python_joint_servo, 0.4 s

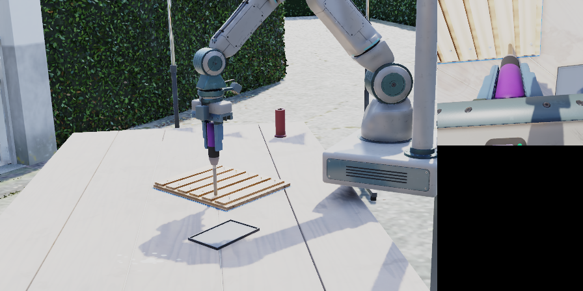R joints -31 33 19 102 -14 47 -20, 421 358 160, 0 0 -100, -97 24 0, 31. Torso joints 504. Base. Camera -453 1706 574, 52 -82 -25, -85 -53 -4
arm.servo_j([-0.533, 0.569, 0.326, 1.788, -0.236, 0.822, -0.357])
arm.gripper.move(0.031)
torso.move(0.504)
base.move(0.000, 0.000, 0.000)

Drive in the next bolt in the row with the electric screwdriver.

arm.servo_j([-0.536, 0.576, 0.323, 1.791, -0.240, 0.813, -0.354])
arm.gripper.move(0.001)
